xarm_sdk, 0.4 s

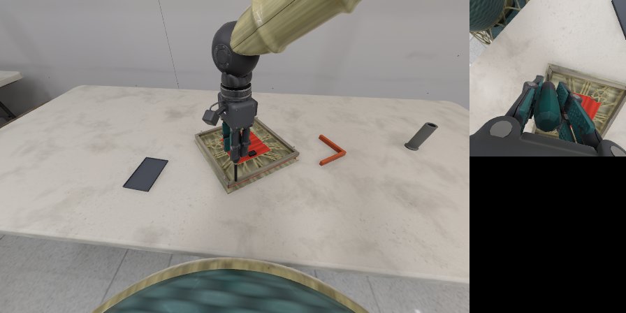R 483 44 944, 0 0 -100, 83 55 0, 27. Base. Head 6 44. Camera 131 8 1258, 71 8 -70, 11 -99 0
arm.set_servo_cartesian([482.9, 44.3, 943.9, -179.7, 0.0, 123.7])
arm.set_gripper_position(205)
base.move(0.0, 0.0, 0.0)
head.move(6.2, 44.4)

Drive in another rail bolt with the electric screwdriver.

arm.set_servo_cartesian([483.4, 43.9, 940.1, -180.0, -0.4, 123.7])
arm.set_gripper_position(10)
base.move(-0.1, 0.0, 0.0)
